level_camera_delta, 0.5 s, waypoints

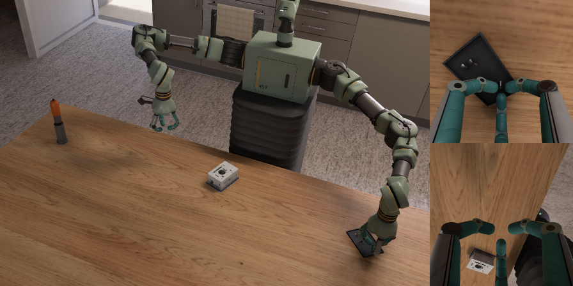R -159 1019 1393, 0 100 0, 65 0 76, 26, tips 0 -21 132, 18 10 132, -18 10 132. L 585 1147 932, 0 100 0, 97 0 22, 14, tips 0 15 132, 13 -8 133, -13 -7 133. Base. Camera 1158, 3 61 79, 100 -4 0

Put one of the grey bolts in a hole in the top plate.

R500500500500500500500t500501500i500500500m500500500 L500510500500499500501t500500500i501500501m499500500 B500500500
